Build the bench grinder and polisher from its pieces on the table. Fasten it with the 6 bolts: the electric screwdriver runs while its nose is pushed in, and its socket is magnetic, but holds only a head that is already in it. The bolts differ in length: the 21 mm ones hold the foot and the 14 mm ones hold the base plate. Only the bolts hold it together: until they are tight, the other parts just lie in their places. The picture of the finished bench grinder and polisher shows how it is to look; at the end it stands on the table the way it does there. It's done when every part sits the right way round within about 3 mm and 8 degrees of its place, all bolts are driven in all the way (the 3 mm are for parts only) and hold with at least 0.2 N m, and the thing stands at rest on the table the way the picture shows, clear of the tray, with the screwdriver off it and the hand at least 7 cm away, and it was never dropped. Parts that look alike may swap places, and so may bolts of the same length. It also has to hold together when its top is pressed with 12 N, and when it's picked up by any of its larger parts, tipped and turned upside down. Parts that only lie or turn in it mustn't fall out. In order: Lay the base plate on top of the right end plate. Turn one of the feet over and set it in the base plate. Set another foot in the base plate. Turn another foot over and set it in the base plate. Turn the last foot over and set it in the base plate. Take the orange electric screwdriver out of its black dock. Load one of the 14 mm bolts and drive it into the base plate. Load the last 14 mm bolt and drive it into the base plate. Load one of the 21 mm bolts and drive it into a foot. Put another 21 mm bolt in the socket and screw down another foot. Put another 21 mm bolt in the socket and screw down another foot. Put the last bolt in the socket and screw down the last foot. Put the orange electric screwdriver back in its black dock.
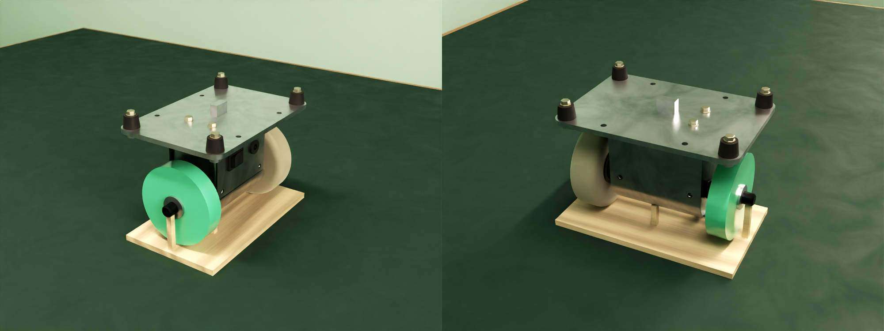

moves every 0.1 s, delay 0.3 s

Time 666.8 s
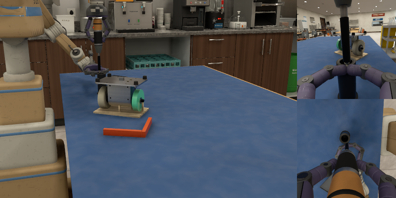C516 R443533611500600499401500484030t500477646i500523646e441442561 L442569611544502410410501456000t500508629i500495630e371530692

R499498498501486500500
R499497499501493500500
hold
hold
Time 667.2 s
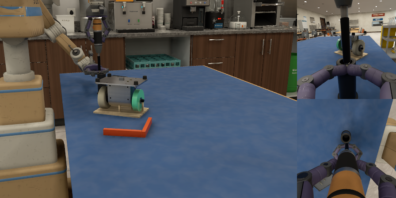C516 R443533611500600499408500461030t500477646i500523646e441441561 L442569611544502410410501456000t500508629i500495630e371530692

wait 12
R500498498
Ri500466483
R499498498
hold
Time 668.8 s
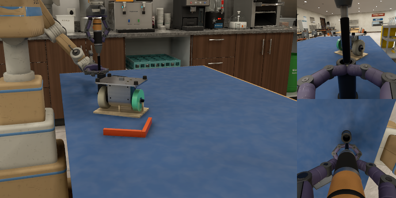C516 R443533611501600499409500458030t500477646i500523646e440441561 L442569611544502410410501456000t500508629i500495630e371530693

hold
hold
R499498498
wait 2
R499497499
hold
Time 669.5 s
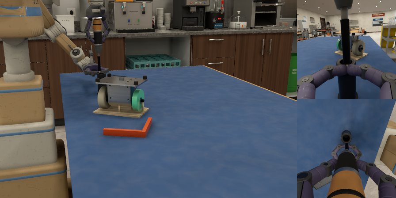C516 R443533611500600499409500458030t500477646i500523646e441441561 L442569611544501410410501456000t500508629i500495630e371530693

hold
hold
R499498499
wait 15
L500498498t500492496i500514490
L499497499t500488493i500519485
L499498500t500494497i500510493
L498498500t500501500i500501500
L498498500t500503500i500498500
L498499500t500505500i500496500
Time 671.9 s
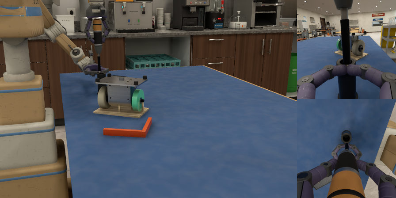C516 R443533611500600499409500458030t500477646i500523646e441441561 L442569611544502410410501456000t500508629i500494630e371530693

L497499501t500507500i500491500
R499496499 L497499503t500505500
R499491500500504500500 L497499504t500502501
R499485500500509500500 L497499505t500501501
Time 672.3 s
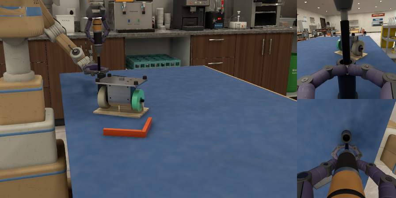C516 R443534611500600499409500458030t500477646i500523646e441441561 L442569611544501410410501456001t500511629i500493630e370530693

R499481499500513500500 L497498504
R499479498501515500500e496489497
R499481499501514500500
R499486498500510500500
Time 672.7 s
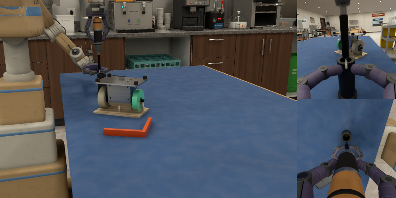C516 R442531611500600499407500463030t500477646i500523646e440440561 L441569613544501410410501456013t500515630i500486630e369529695

R499491498500506500500
hold
hold
hold
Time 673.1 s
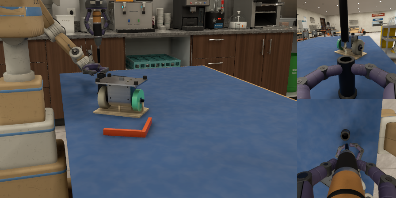C516 R442524611500600500402500482030t500477646i500523646e439436559 L440569614544501410410501456014t500516630i500485630e369529695

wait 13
R500497498
R501497497 L499499500
R505497492 L498499503501500500500
R512496484 L496498510504500498500
R518495476 L494498516510501494500
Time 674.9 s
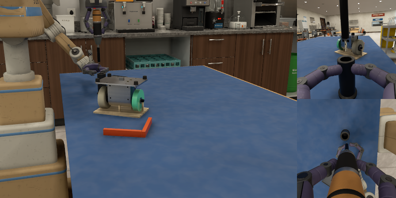C516 R442524611500600500401500484030t500477646i500523646e439436559 L440569614544501410410501456014t500516630i500485630e369529695

R522494470 L492498521519502490500e500478530
R522494468 L492497524526503486500
R522493469 L491496526530506484500
R522493469 L490496526532508483500t500499500
